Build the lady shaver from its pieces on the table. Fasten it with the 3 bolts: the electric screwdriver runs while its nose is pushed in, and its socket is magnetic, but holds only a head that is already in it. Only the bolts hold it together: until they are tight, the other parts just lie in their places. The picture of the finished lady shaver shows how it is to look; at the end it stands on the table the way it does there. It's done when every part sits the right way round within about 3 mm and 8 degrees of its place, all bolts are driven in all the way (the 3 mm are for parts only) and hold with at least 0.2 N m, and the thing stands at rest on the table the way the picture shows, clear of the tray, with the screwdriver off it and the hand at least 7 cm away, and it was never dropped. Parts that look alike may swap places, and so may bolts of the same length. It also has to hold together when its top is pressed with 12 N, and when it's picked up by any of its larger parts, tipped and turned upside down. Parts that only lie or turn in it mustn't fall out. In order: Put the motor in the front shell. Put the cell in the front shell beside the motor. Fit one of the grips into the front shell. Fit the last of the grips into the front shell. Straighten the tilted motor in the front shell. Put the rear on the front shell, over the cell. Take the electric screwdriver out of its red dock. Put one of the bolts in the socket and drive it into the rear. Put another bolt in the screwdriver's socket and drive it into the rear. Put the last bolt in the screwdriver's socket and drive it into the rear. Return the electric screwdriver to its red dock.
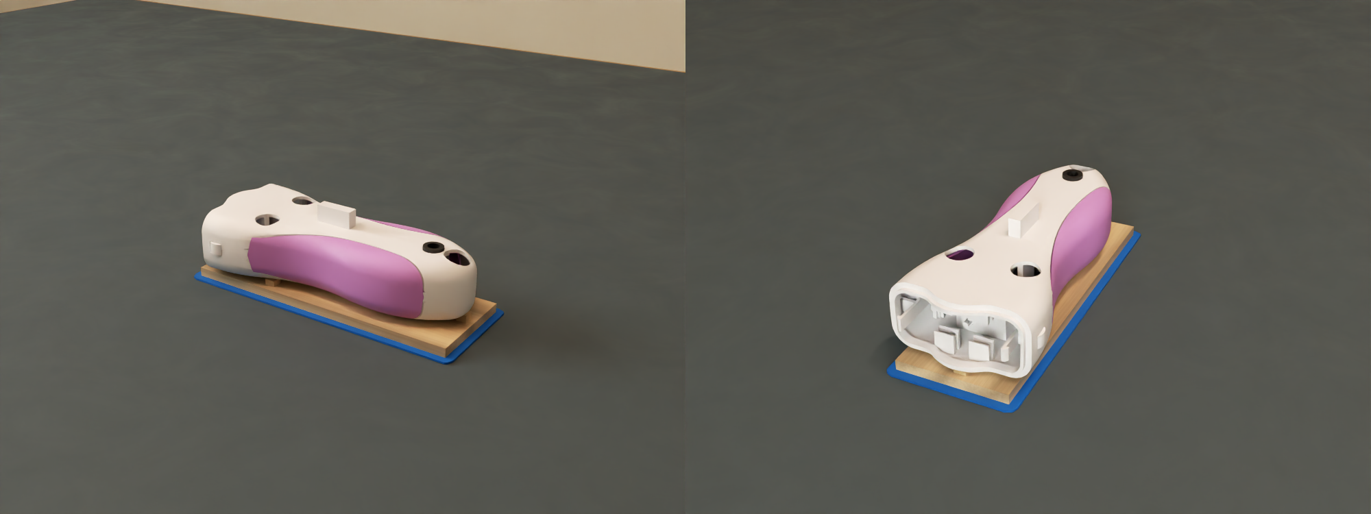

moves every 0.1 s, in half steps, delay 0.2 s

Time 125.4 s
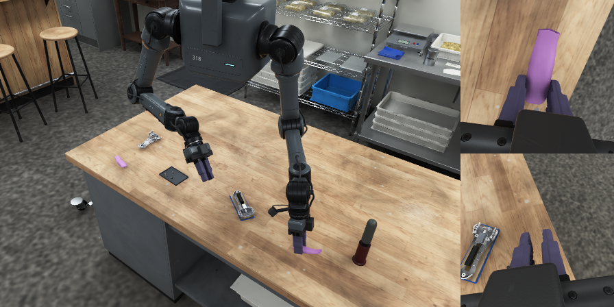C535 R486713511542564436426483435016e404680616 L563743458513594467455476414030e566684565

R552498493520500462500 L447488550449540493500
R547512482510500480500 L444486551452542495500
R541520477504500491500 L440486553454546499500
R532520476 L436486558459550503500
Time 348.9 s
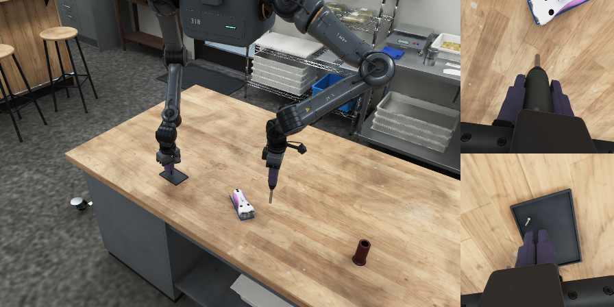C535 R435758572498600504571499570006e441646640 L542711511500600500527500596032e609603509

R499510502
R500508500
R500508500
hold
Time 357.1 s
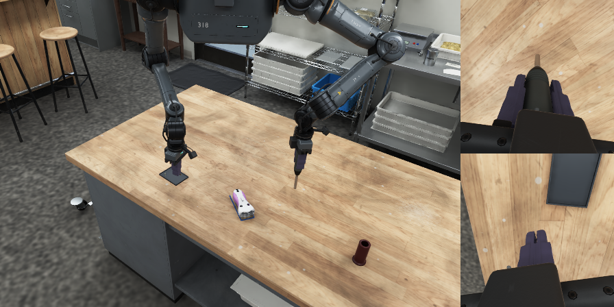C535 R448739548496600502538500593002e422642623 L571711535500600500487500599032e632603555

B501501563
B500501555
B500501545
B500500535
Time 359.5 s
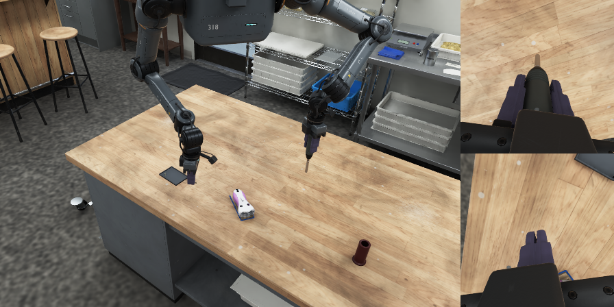C535 R463739536496600500508500600002e416642597 L584711560500600500458500591032e636603601

R508502506490476490500 L448504517497522525500
R513506512488462486500 L424504527494530535500
R517506514483454483500e459480505 L406502531487536542500
R522506518484450478500 L402502533477538543500
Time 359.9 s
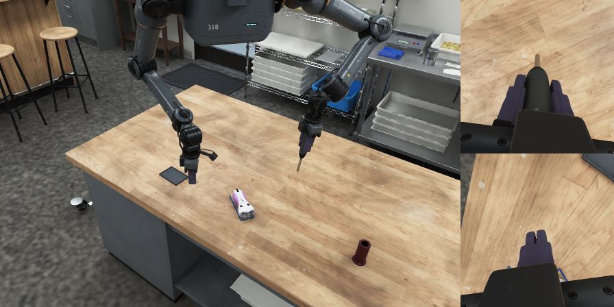C535 R465740537501600495495505600002e413641598 L576712562486599499469496595032e637602603

R524508522489450475500 L405502533469536539500
R525508520495448472500e464490484 L405498533463534535500
R524506522500448473500 L405496530458530531500
R519504521503454475500 L405498530453526525500
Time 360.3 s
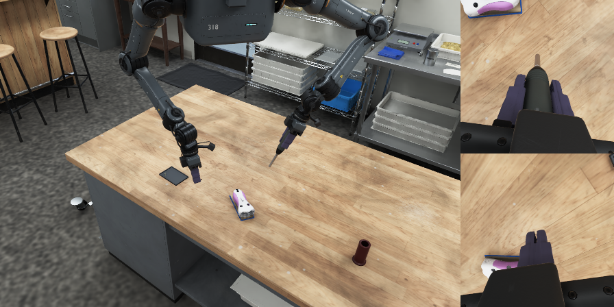C535 R470741540521597488460519590002e405637599 L555713569456589490496509599032e636603609

R518504523506462477500 L411500532447522516500
R512502518507472483500 L410498534443518508500
R507500510505482489500 L409498531441514500500
L407498530440512491500
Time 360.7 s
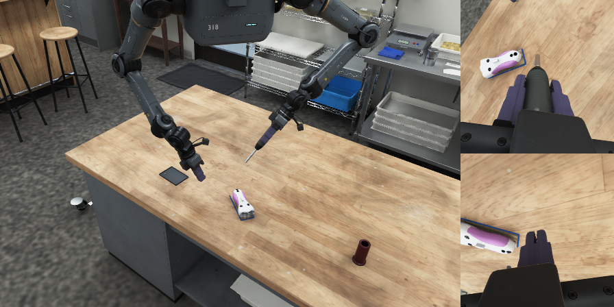C535 R474742545540592501437527573002e400637592 L534713576439573470511546588032e631609615

L410498529440510484500
L415498530443506476500e412572540
L423502526449504471500
L435510508463502476500
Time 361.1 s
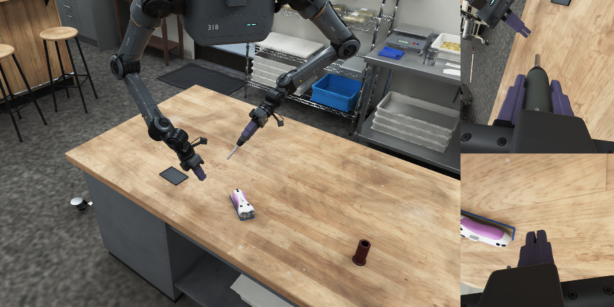C535 R475742546543590505434527570002e399637589 L515713582441559445524578558032e618623624

L451518489478502486500
L464522472490502493500
L471522465
L475520470500500500500
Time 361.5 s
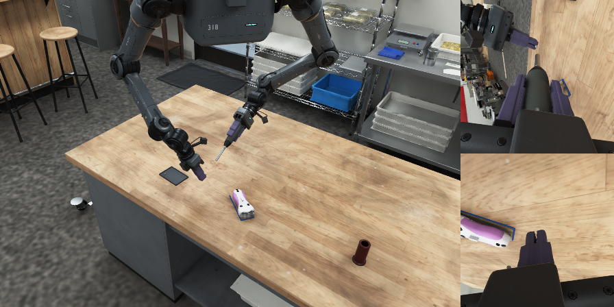C535 R475742546543590504434527570002e399637589 L502716582448553432537585538032e600635629

L484516478
L493508490
hold
hold
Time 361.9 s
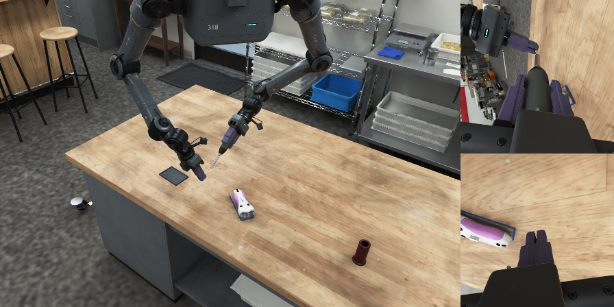C535 R475742546543590504434528570002e399637589 L497720576449553432538585538032e594640626

L499498502
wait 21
L500500497
L493504490
L484510481
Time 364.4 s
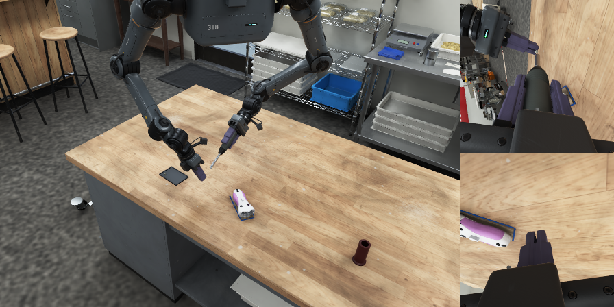C535 R475742546543590504434528570002e399637589 L497720576449553432538585538032e594640626

L481512479
L485510480
L492508487
L497506493
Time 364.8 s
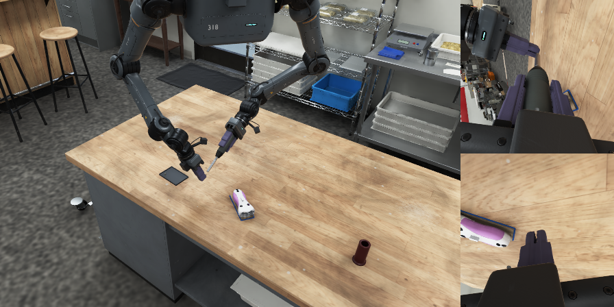C535 R475742546543590504434528570002e399637589 L494722572449553432538585537032e591642625

L498504496
L498502496
L498500496
hold
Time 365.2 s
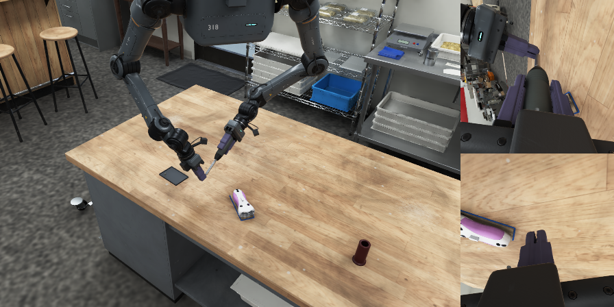C535 R475742546543590504434528570002e399637589 L493724570449553432538585538032e589643623

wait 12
L500498497
L501496496
L501496496
L500496497
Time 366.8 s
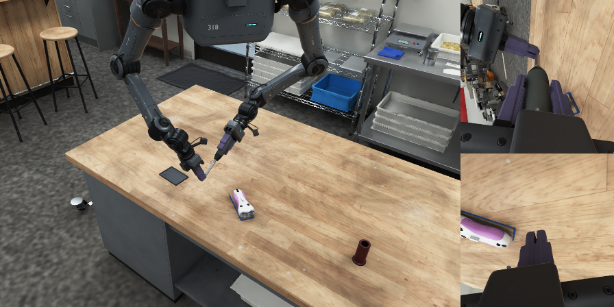C535 R475743546542590504434528570002e399637589 L493724570449553432538585538032e589643623

L497496498
L496496499
L497496500503494510500
L500498500512486518500
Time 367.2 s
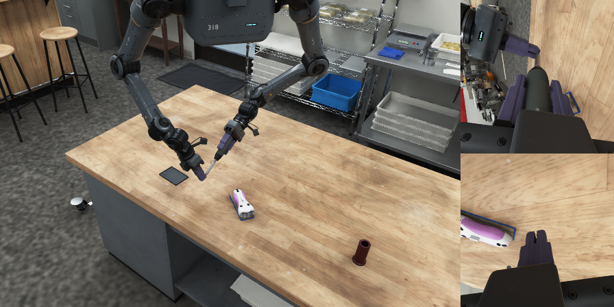C535 R475742546543590504434528570002e399637589 L493723569449554433538584538032e590643623

L500502500515484520500
R500498500 L502506501515484520500
L502504501516484522500
L502502501516484522500
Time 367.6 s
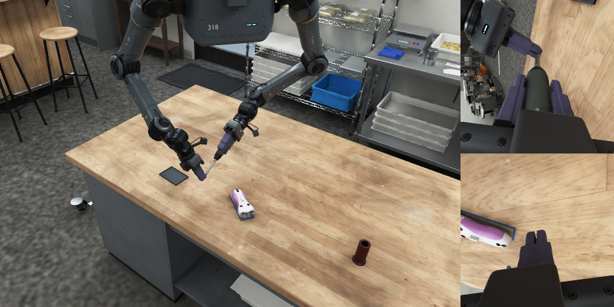C535 R475743546542590504434527570002e399637589 L493723569449553432525585546032e589643625

L498500499516484522500
L497498498516484522500
L497496498516484522500
L498498499514484522500
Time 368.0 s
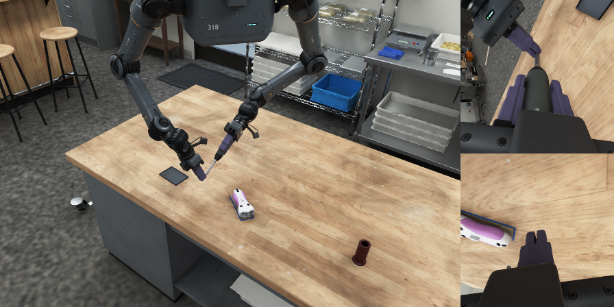C535 R475742546542590504434528570002e399637589 L493724570448553432505581559032e588642627

L498498499514484522500
L497498498515484523500
L497498498515484523500
L498498499514484522500
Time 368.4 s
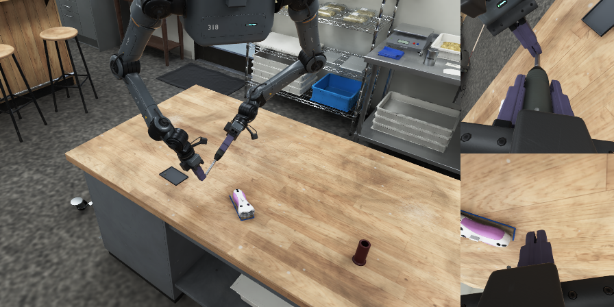C535 R475742546543590504434528570002e399637589 L493724570449553432484572568032e588642629

L500498500514484522500e498498503
L500498500515484523500
L500498500515484523500
L500498500514484522500
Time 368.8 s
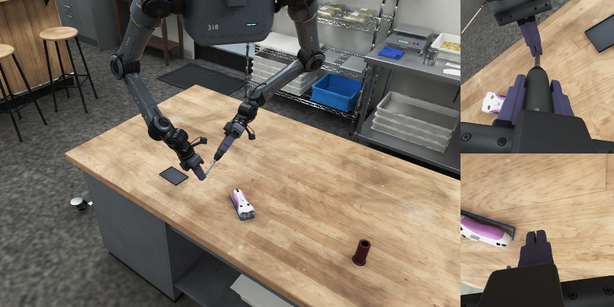C535 R475742546543590504434527570001e399637589 L493724569448553432464559573032e587641631

L500498500514484522500
L501498498515484523500
L501498498516484522500
L500498500515484520500
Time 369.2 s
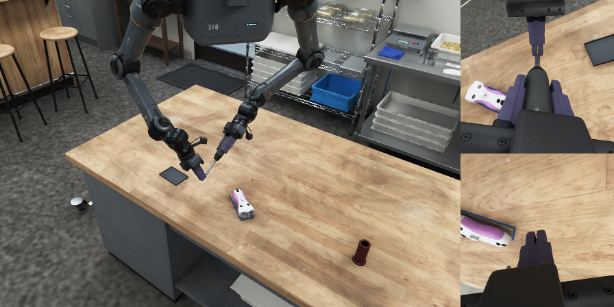C535 R475742546543590504434528570002e399637589 L493724569448552432446542573032e586641633

L500498500514482522500
L500498500514484522500
L501498498510490514500
hold
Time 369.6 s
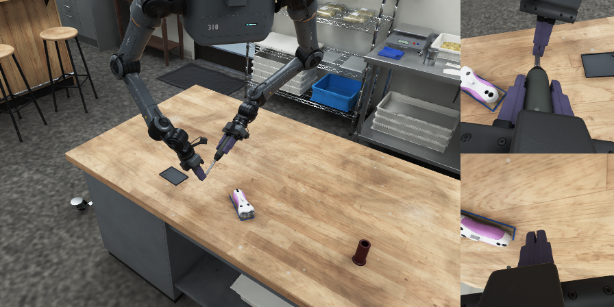C535 R475742546543590504434528570002e399637589 L493724569448552432432522569032e585640635

L500498500499498502500
hold
hold
hold
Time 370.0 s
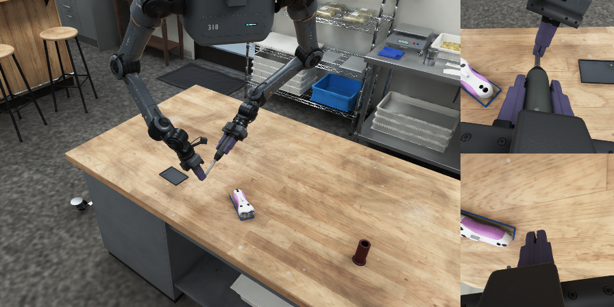C535 R475742546543590504434528570002e399637589 L493724569448552432427515567032e585640636

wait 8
R500502500500498500515
R500502500500498500510
R500502500500500500500
hold
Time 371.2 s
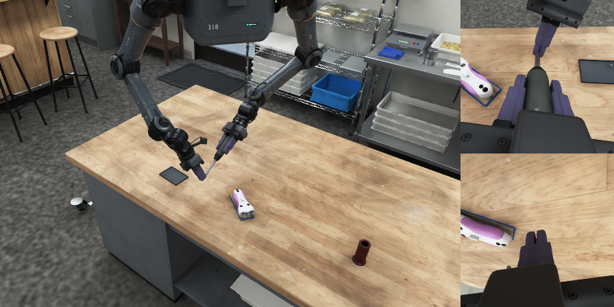C535 R475742546543590505434528570002e399637589 L493724569448552432427515567032e585640636

hold
hold
hold
hold
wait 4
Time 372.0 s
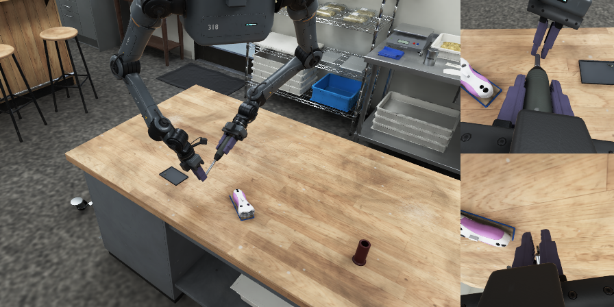C535 R475743546543590505434528570012e399637589 L493724569448552432427515567032e585640636

hold
hold
hold
hold
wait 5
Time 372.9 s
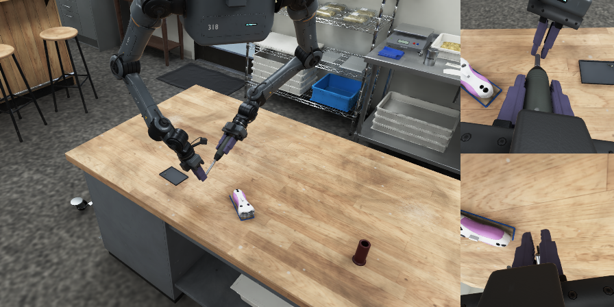C535 R475743546543590505434528570012e399637589 L493724569448552432427515567032e585640636

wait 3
R498500499 L502498501
R495504494 L507492510
R489508487 L513484519
R488508486 L517480524
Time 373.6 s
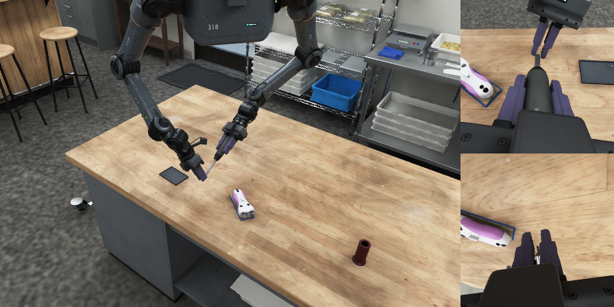C535 R475743546543590505434528570012e399637589 L493724569448552432427515567032e585639636

R488506486500500500488 L518476520500502497500
R493502485498496496500 L521470508502508484500
R503498482494490491500 L522466486503514468500
R516492477489484485500 L515468459506522457500
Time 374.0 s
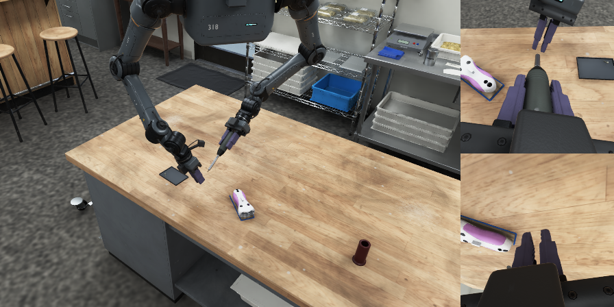C535 R472744543543590505434528570012e399638587 L496720574448553432428516567032e589636639

R531484473484474478500 L508472441508530451500
R543476467478464469500 L507472439509536450500e500526456
R551468463476460465500 L510472445511538451500
R554462462474456467500 L512476449513540455500
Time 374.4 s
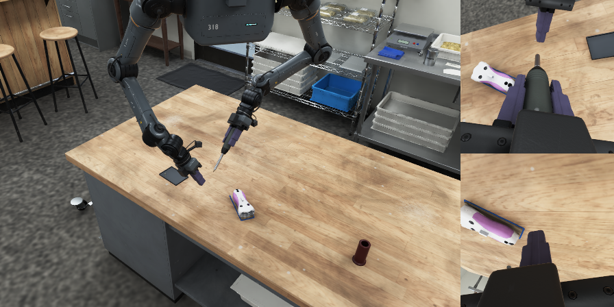C535 R476742538552585504430541558000e398639583 L500713567457571444448531579032e594636635

R558460463473454469500 L514478453513544458500
R564460459473452469500 L517482456515546459500
R565464458475452473500 L518486461517548463500
R559466459477454476500 L516490460519550467500
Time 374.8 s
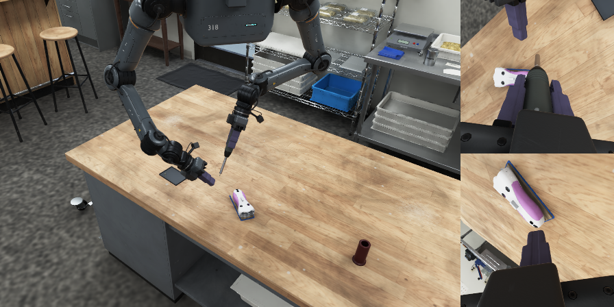C535 R489734530570571509430567523000e398642570 L503708556471588463488535593032e592642624

R553474467481460482500 L521494461520550468500
R544500480488474489500 L522496466521548471500
R536524494495486494500 L521500471520544475500
R526532504 L517518480516534482500
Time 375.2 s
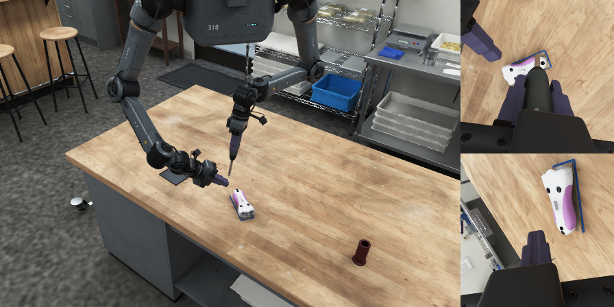C535 R502727521577560523442580487000e406645552 L507706547487598486532518593032e582648615

R514528505 L511534488510522490500
R505516503 L503542495505510496500
L498544499501502498500
L497540500
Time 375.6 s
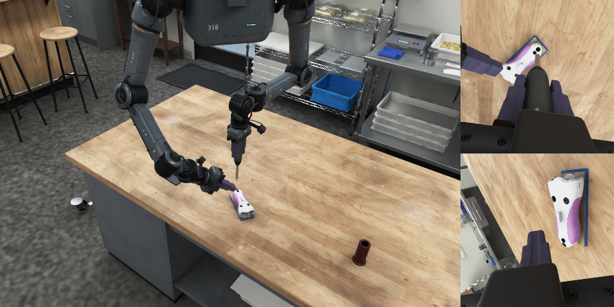C535 R508733521577558527445582482000e414647547 L511710543499600500557501582032e571651611

L500530500500500500500
L500514500
hold
R500500500
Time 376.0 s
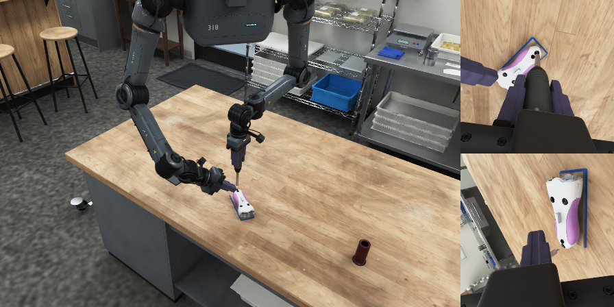C535 R508733521577558527445581482000e414647547 L511719543500600501558499582032e570652610

hold
hold
hold
hold
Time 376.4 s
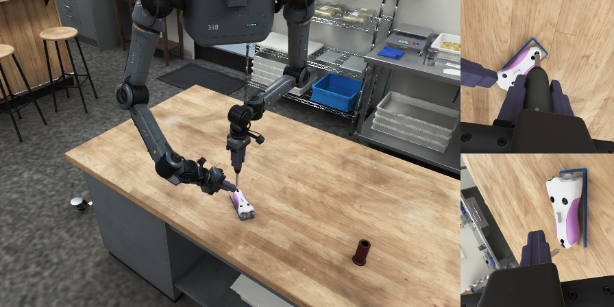C535 R508733521577558527445581482000e414647547 L510719543500600501558499582032e570652610

hold
hold
hold
hold
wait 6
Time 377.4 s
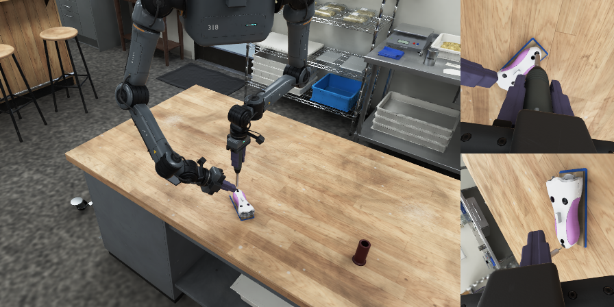C535 R508733521577558527445581482000e414647547 L510719543500600501558499582032e570652610

hold
hold
hold
hold
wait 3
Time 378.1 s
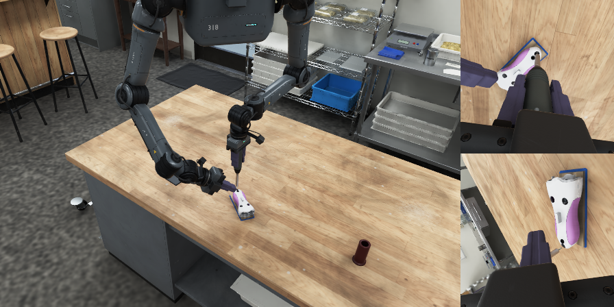C535 R508733521577558527445581482000e414647547 L510719543500600501558499582032e570652610

hold
hold
hold
hold
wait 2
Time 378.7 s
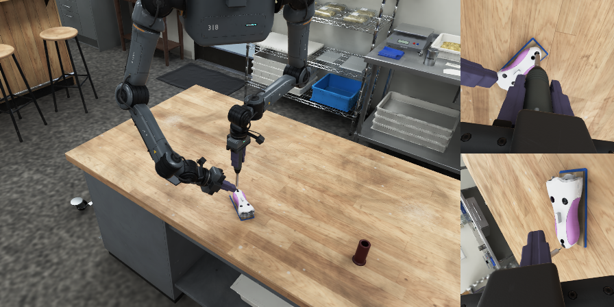C535 R508733521577558527445581482000e414647547 L510719543500600501558499582032e570652610

hold
hold
hold
hold
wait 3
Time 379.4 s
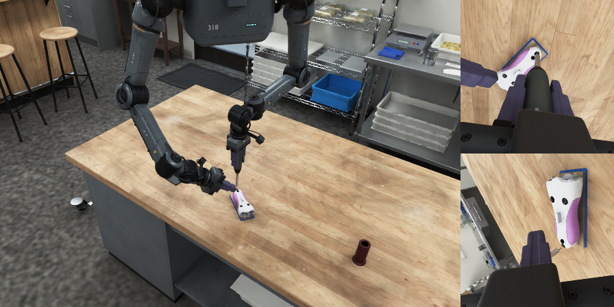C535 R508733521577558527445581482000e414647547 L510719543500600501558499582032e570652610

hold
hold
hold
hold
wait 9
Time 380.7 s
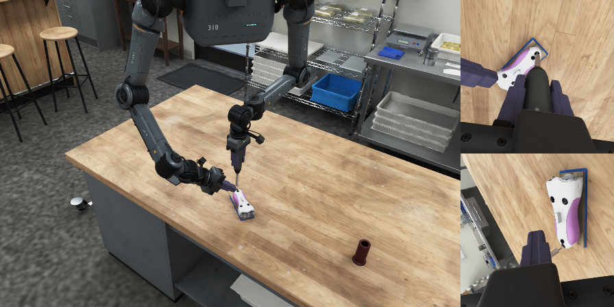C535 R508733521577558527445581482000e414647547 L510719543500600501558499582032e570652610

hold
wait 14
R508510503 L501508498
R515520506 L501518496
R523526506 L501516498
